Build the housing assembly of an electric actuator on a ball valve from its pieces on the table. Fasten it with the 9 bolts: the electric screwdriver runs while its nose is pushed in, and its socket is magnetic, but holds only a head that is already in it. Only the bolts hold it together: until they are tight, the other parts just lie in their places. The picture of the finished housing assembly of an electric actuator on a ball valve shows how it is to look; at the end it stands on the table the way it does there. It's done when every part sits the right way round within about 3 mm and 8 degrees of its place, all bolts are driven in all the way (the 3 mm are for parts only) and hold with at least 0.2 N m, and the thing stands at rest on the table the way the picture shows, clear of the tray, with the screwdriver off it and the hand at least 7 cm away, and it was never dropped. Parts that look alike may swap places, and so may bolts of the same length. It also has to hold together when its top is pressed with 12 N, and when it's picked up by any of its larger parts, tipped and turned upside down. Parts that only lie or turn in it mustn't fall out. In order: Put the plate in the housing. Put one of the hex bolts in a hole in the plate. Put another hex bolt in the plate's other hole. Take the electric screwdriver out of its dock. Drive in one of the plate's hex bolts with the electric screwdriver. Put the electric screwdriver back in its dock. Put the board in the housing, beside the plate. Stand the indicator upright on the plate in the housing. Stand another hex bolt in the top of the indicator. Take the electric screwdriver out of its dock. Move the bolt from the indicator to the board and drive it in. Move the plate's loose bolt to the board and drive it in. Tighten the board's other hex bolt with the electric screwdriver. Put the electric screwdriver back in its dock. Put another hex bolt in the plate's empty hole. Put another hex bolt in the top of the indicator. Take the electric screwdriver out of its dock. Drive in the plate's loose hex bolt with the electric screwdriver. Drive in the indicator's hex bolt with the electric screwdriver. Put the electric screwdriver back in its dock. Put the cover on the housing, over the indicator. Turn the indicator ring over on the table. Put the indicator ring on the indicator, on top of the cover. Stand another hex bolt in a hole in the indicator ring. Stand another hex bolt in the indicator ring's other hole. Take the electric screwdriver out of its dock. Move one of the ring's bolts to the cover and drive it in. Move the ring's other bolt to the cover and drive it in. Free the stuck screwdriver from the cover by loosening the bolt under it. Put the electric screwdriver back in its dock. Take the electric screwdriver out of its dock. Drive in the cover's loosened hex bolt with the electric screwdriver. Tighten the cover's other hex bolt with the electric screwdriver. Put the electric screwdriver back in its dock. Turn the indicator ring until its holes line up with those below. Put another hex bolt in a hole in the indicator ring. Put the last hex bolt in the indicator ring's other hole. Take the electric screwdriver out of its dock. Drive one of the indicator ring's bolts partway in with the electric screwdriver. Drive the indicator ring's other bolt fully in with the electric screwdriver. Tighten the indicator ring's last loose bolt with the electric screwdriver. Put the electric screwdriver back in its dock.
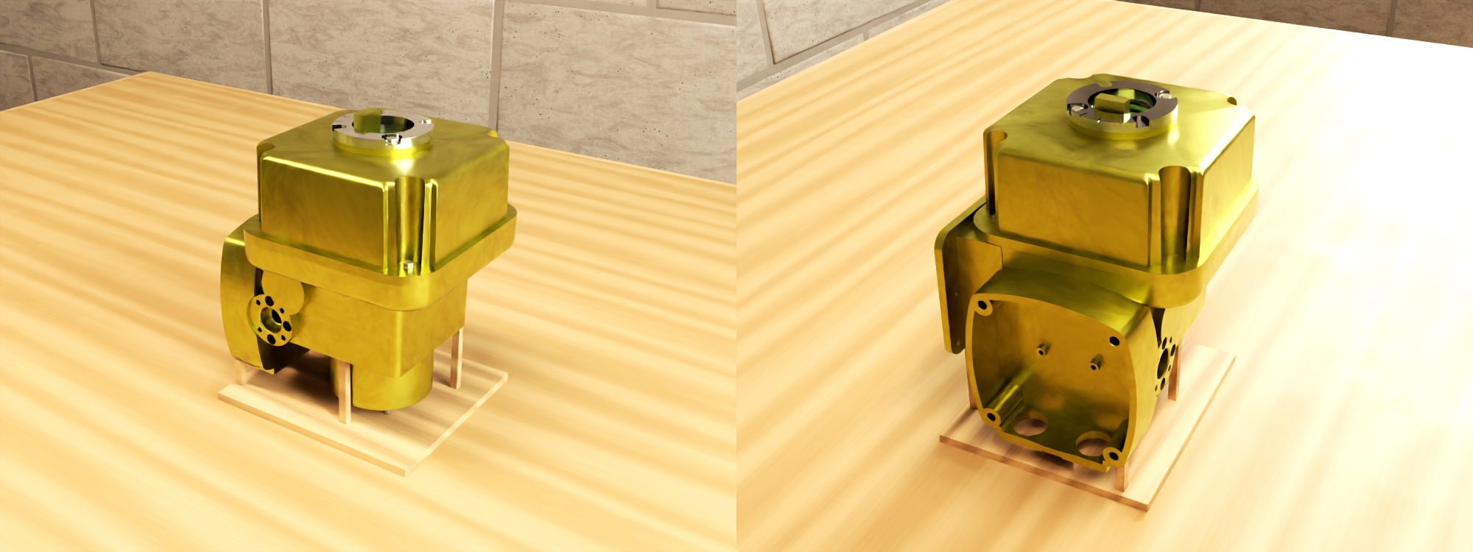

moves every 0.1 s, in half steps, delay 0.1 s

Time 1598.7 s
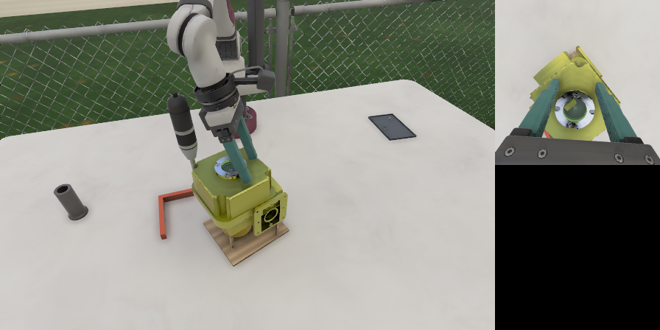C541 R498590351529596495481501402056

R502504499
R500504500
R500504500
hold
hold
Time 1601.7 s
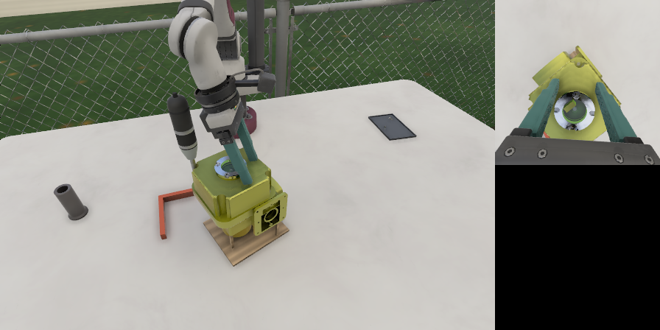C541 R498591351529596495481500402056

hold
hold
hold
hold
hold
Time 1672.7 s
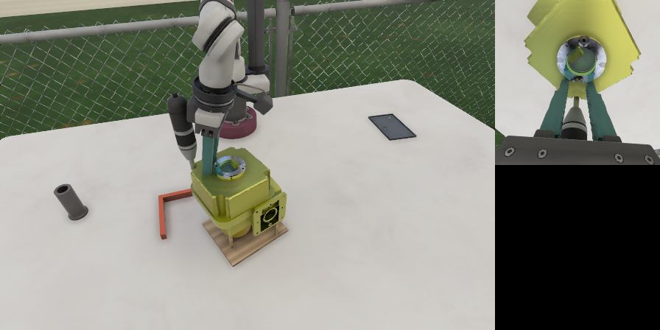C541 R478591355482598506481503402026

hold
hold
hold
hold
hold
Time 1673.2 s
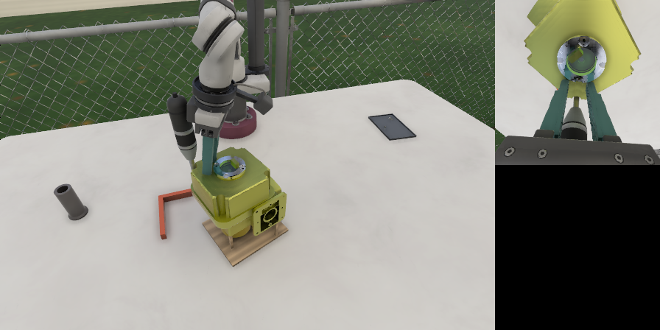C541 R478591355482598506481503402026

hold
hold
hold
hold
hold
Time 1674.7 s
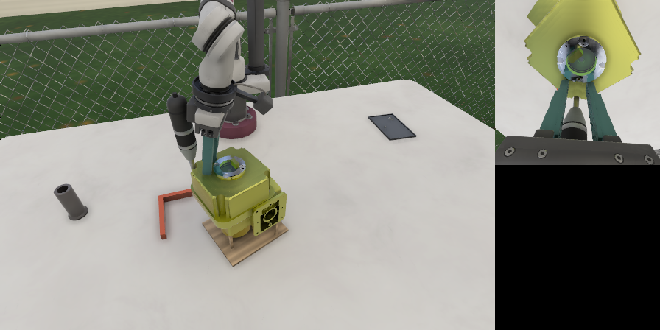C541 R478591355482598506481503402026

hold
hold
hold
hold
hold
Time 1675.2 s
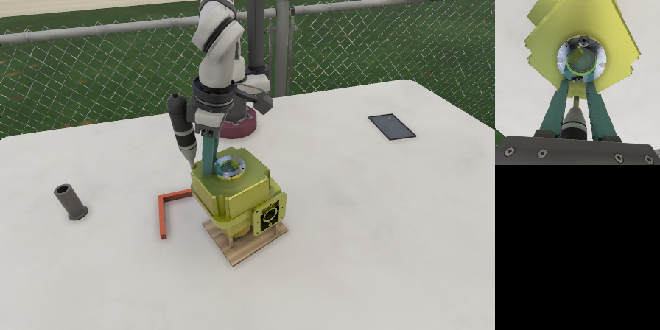C541 R478591355482598506481503402026

hold
hold
hold
hold
hold
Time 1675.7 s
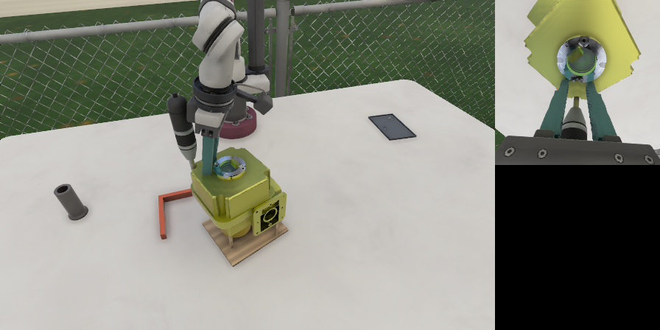C541 R478591355482598506481503402026

hold
hold
hold
hold
hold
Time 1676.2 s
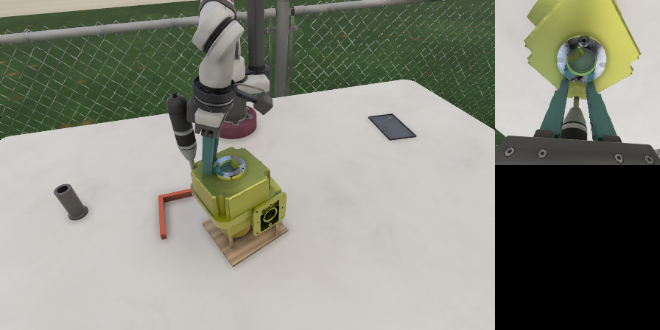C541 R478591355482598506481503402026

hold
hold
hold
hold
hold
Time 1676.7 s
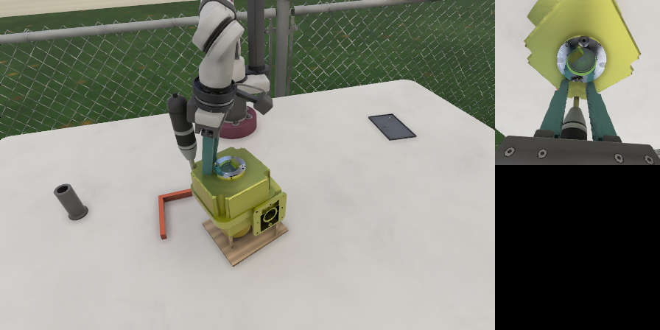C541 R478591355482598506481503402026

hold
hold
R500502500
hold
hold
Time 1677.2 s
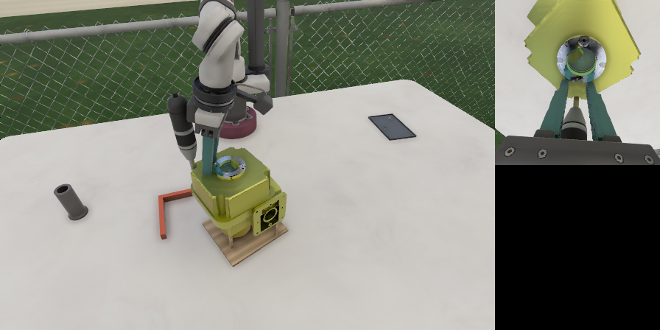C541 R478591355482598506481503402026

hold
hold
hold
hold
hold
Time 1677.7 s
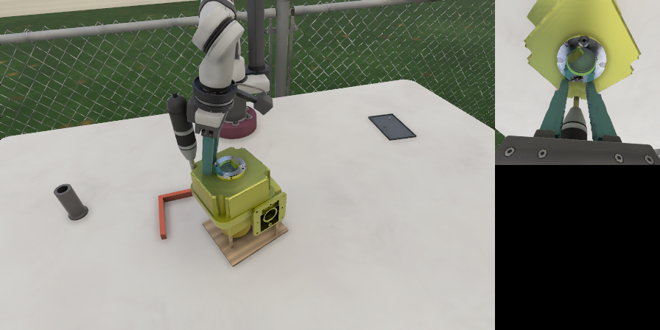C541 R478591355482598506481503402026

hold
hold
hold
hold
hold
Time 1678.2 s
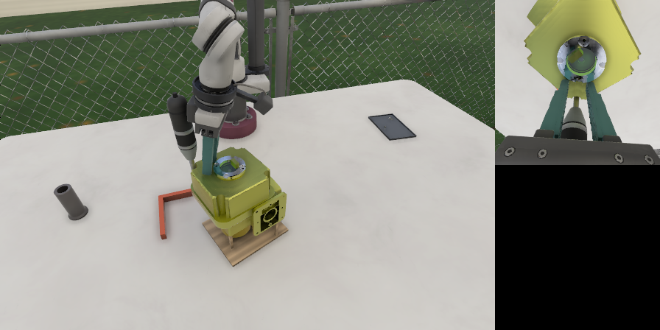C541 R478591355482598506481503402026

hold
hold
hold
R500504500
hold
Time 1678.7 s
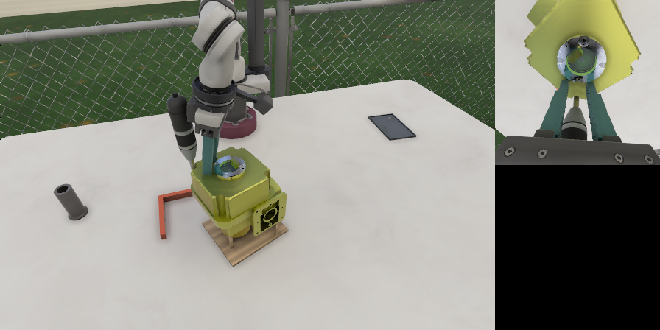C541 R478591355482598506481503402026

hold
hold
hold
hold
R499504498
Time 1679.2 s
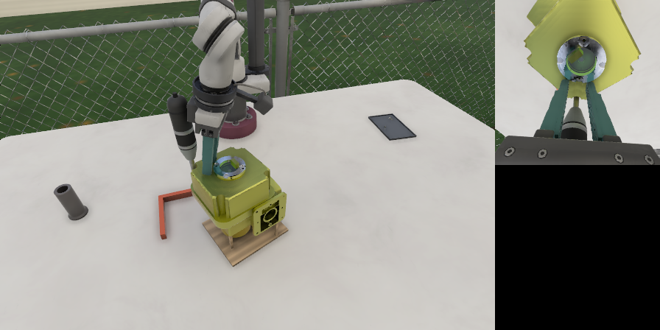C541 R478591355482598506481503402026

hold
hold
hold
hold
hold
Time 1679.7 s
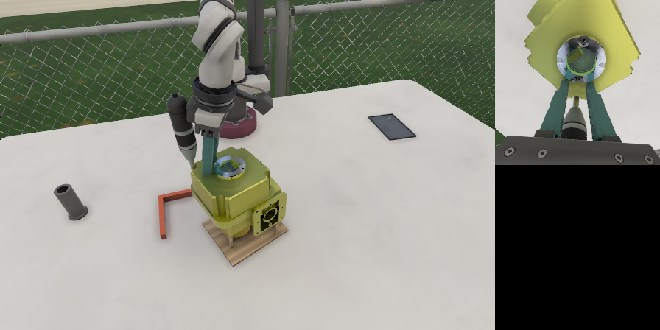C541 R478591355482598506481503402026

hold
hold
hold
hold
hold
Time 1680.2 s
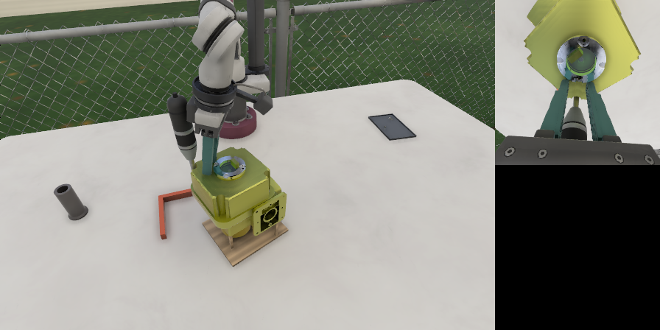C541 R478591355482598506481503402026

hold
R500506500499500498500
R502506499500500496500
hold
R504506498500500496500
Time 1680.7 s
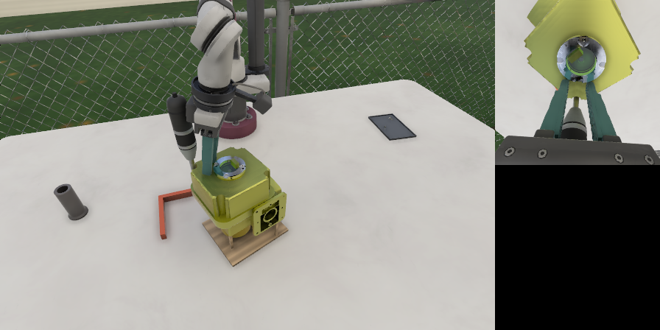C541 R478591355483598506481503402026

R504506498499500494500
R504506500501500493500
R504506498501500493500
R504506498499500494500
R502506499499498494500
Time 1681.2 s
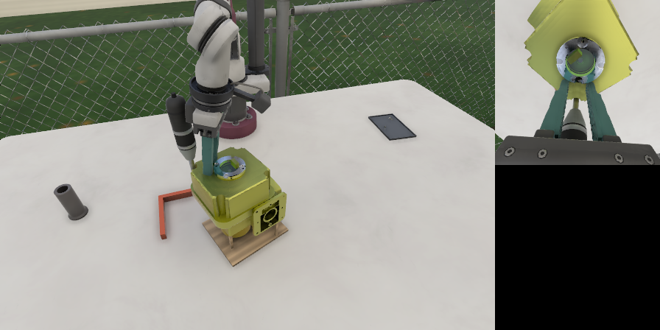C541 R478591355486599506481503402026

hold
hold
R502504499501500497500
hold
hold
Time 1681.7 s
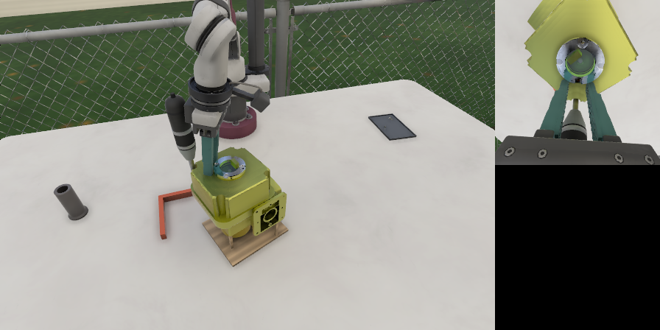C541 R478591355487599505481503402026

hold
hold
hold
hold
hold
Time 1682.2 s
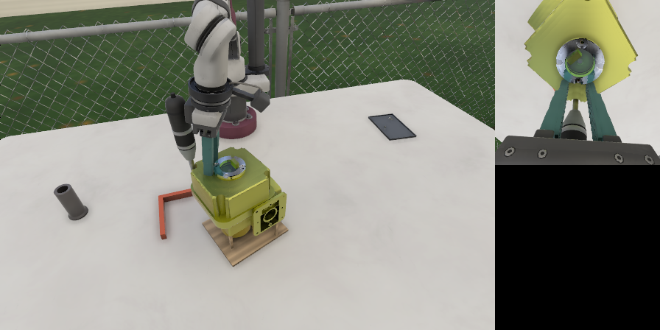C541 R478591355487599505481503402026

hold
hold
hold
hold
hold
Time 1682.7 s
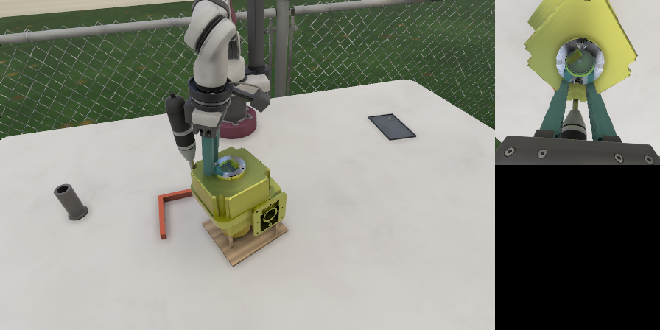C541 R479591355487599505481503402026

hold
hold
hold
hold
hold
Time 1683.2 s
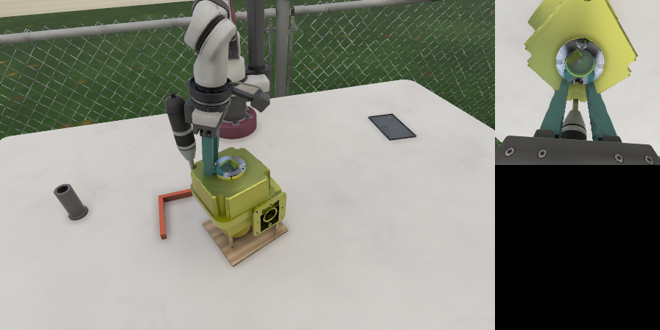C541 R479591355487599505481503402026

hold
hold
hold
hold
hold
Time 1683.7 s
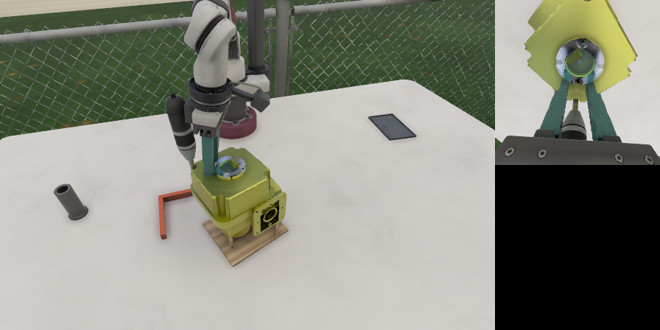C541 R479591355487599505481503402026

hold
hold
hold
hold
hold
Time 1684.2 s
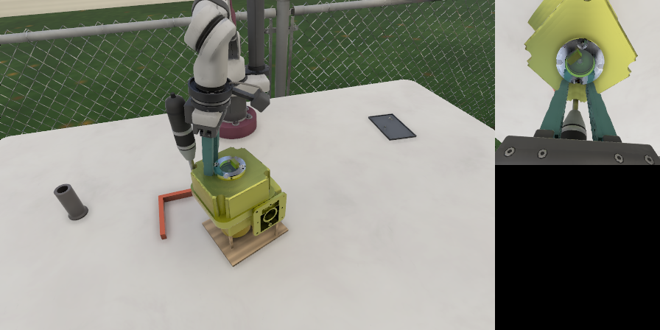C541 R479591355487599505481503402026

hold
hold
hold
hold
hold
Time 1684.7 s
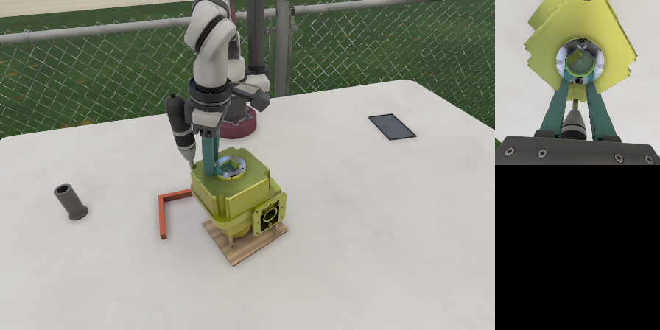C541 R479591355487599505481503402026

hold
hold
hold
hold
hold
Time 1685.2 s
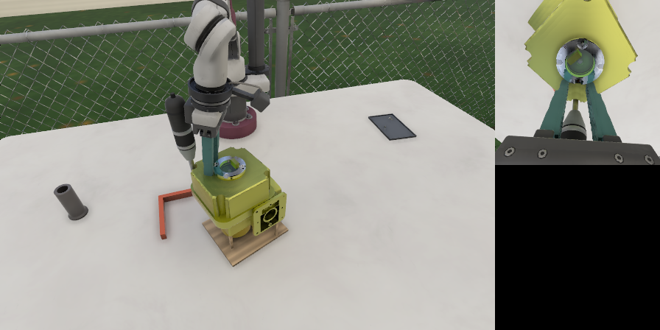C541 R479591355488599505481503402026

hold
hold
hold
hold
hold
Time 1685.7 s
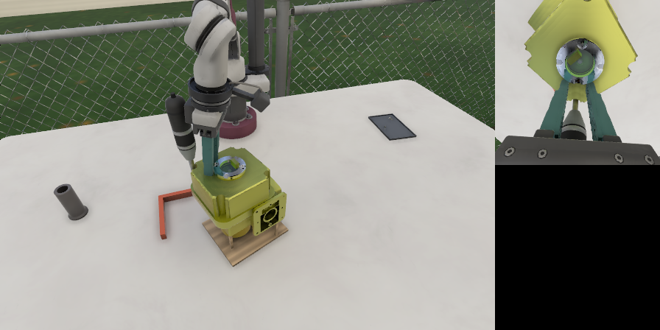C541 R479591355487599505481503402026

hold
hold
hold
hold
hold
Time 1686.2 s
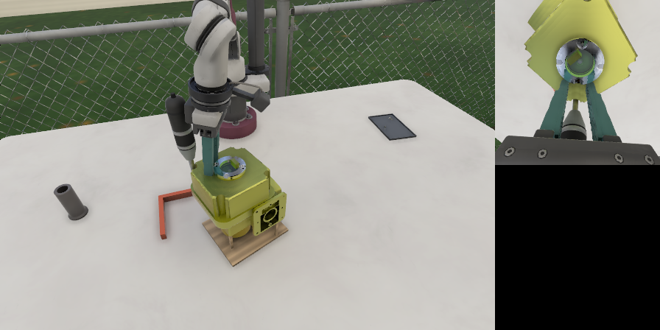C541 R479591355487599505481503402026

hold
hold
hold
hold
R500506500
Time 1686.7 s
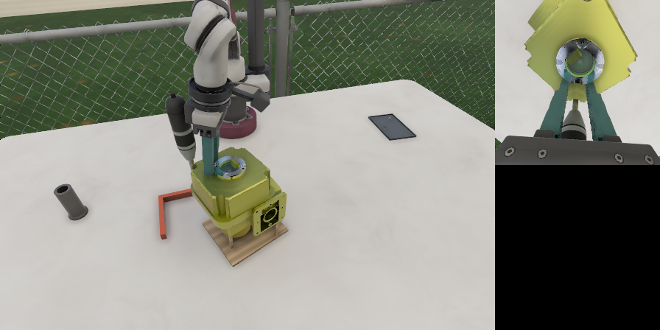C541 R479591355488599505481503402026

hold
R501506502
R503506501
hold
hold
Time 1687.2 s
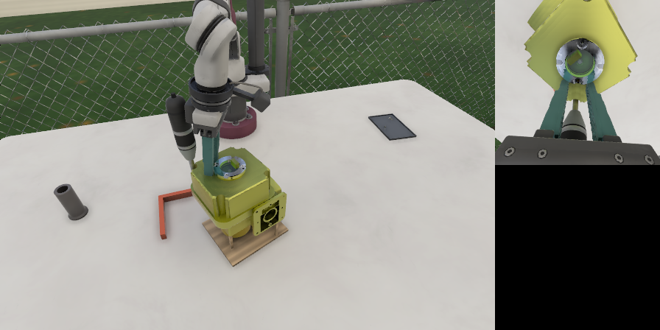C541 R479591355487599505481503402026

hold
hold
hold
hold
hold
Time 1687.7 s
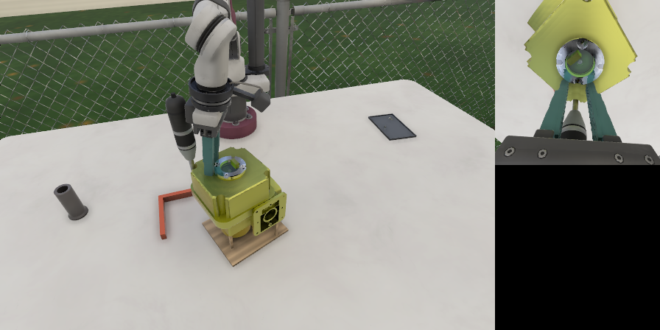C541 R479591355487599505481503402026

hold
hold
hold
hold
hold
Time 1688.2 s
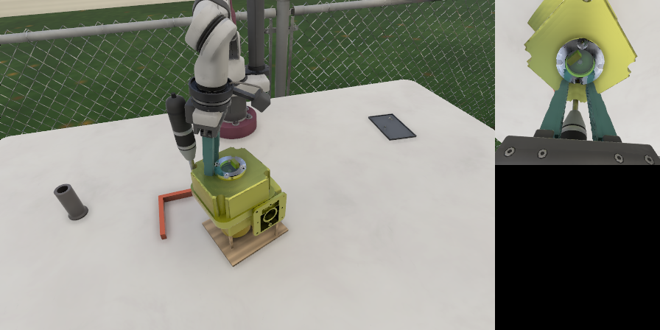C541 R479591355487599505481503402026

hold
hold
hold
R503506501
hold
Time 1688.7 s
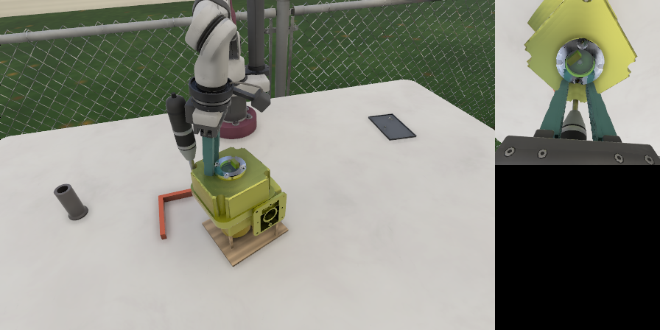C541 R479591355487599505481503402026

R503508501
hold
hold
hold
hold
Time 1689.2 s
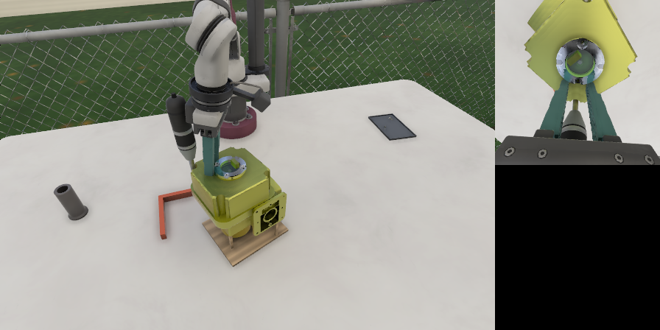C541 R479591355487599505481503402026

hold
hold
hold
hold
hold
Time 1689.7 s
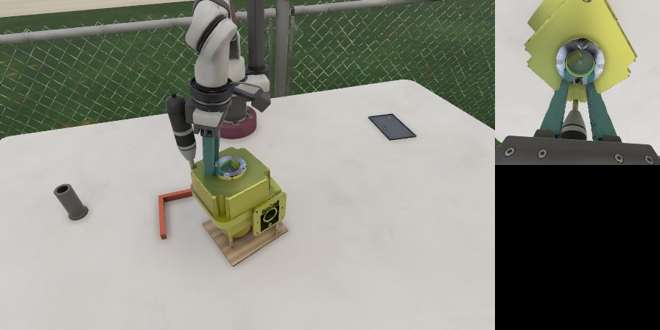C541 R479591355487599505481502402026

hold
hold
hold
hold
hold
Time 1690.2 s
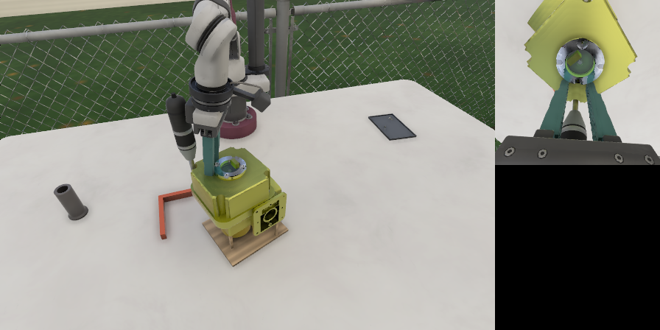C541 R479591355487599505481502402026

hold
R503510501
hold
hold
hold
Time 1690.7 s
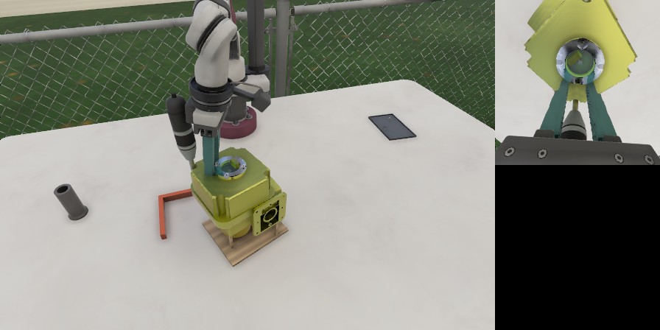C541 R479591355487599505481502402026

R503512501
hold
hold
hold
hold
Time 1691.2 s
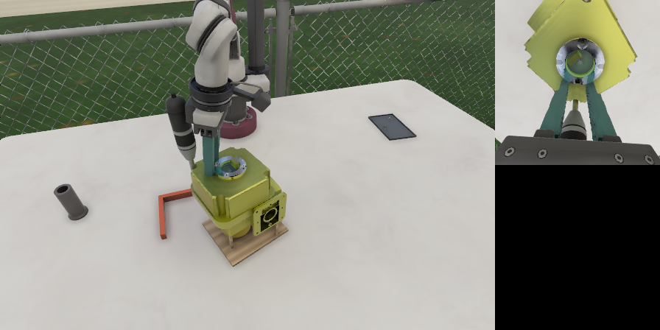C541 R479591355487599505481502402026

hold
hold
hold
hold
hold
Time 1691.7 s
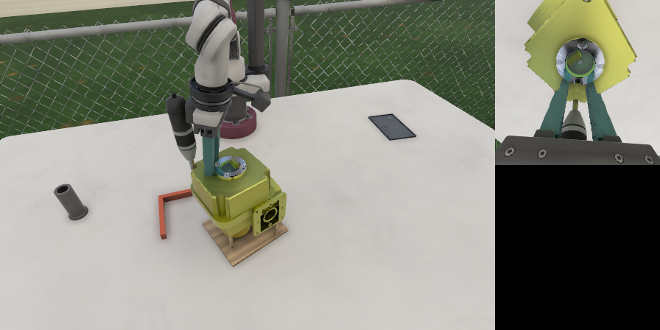C541 R479591355487599505481502402026

hold
hold
hold
hold
hold
